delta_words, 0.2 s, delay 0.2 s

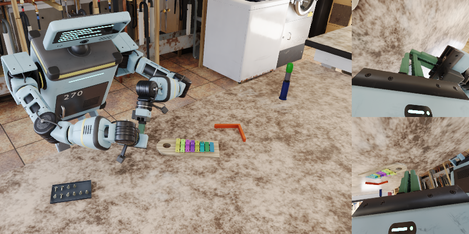R -129 796 1064, 13 75 65, -98 0 20, 4. L -125 780 1086, -11 82 -56, -7 -57 -82, 8. Base. Camera 915, 1 53 85, 100 -3 0

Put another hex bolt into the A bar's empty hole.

R open 14 L right 0 close 8 B500500500
